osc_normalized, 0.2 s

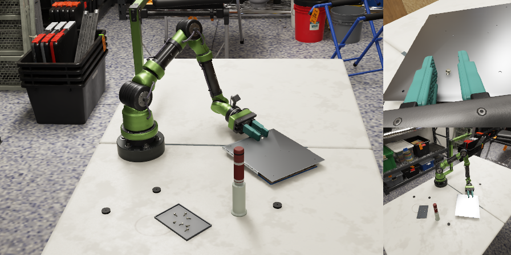R 425 55 44, 72 -67 -20, -68 -73 0, 30. Camera 422 -1718 1019, -12 87 -47, 99 11 -4

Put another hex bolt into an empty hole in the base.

[-0.008, 0.007, 0.060, 0.000, 0.000, 0.000, 0.36]
